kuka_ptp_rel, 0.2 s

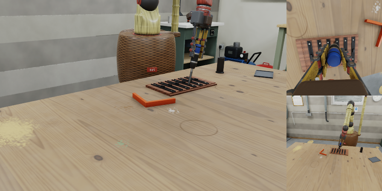R joints -19 10 35 97 -21 36 9, 560 123 167, 15 -17 -97, 44 -87 22, 31. Torso joints 213. Base. Camera 1772 -334 389, -93 17 -32, 17 98 2

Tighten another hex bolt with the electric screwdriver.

PTP_REL {A1 3.66, A2 1.54, A3 -2.07, A4 -0.73, A5 12.24, A6 1.08, A7 -13.40}
GRIP(0.0)
